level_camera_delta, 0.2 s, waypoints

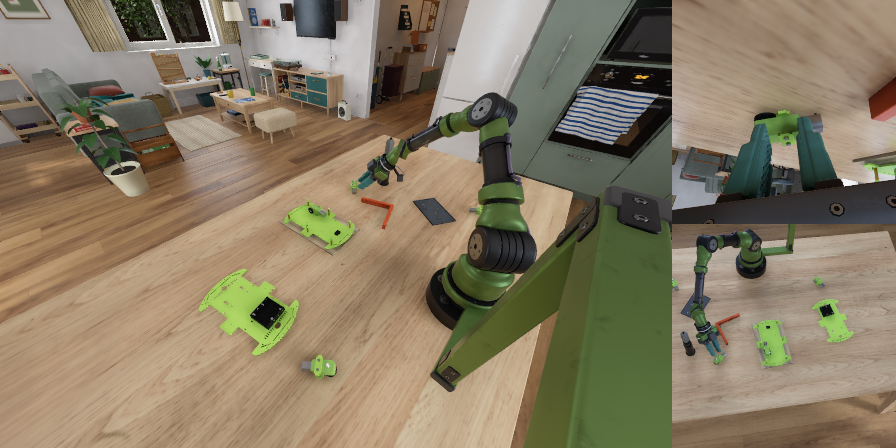R 110 512 819, -60 77 21, -6 21 -98, 26. Camera 553, 0 67 74, 100 0 0

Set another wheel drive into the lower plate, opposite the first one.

R493509503499501500500
